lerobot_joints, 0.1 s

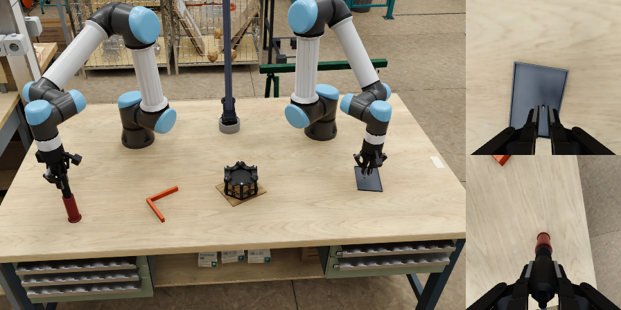R joints -36 6 108 114 90 -112, 546 -602 186, 0 2 -100, 97 -24 0, 28. L joints -38 -3 141 138 90 141, 409 524 55, -1 0 -100, -2 -100 0, 13. Camera 1720 -78 1168, -79 4 -61, 6 100 -1
{"right_j1.pos": -36.0, "right_j2.pos": 5.7, "right_j3.pos": 108.3, "right_j4.pos": 113.8, "right_j5.pos": 89.8, "right_j6.pos": -111.9, "right_grip.pos": 32, "left_j1.pos": -38.0, "left_j2.pos": -2.9, "left_j3.pos": 141.1, "left_j4.pos": 138.1, "left_j5.pos": 90.1, "left_j6.pos": 140.8, "left_grip.pos": 15}

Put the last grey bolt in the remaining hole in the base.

{"right_j1.pos": -36.0, "right_j2.pos": 5.7, "right_j3.pos": 108.3, "right_j4.pos": 113.8, "right_j5.pos": 89.9, "right_j6.pos": -111.9, "right_grip.pos": 16, "left_j1.pos": -38.1, "left_j2.pos": -2.6, "left_j3.pos": 141.2, "left_j4.pos": 138.5, "left_j5.pos": 90.1, "left_j6.pos": 140.7, "left_grip.pos": 15}
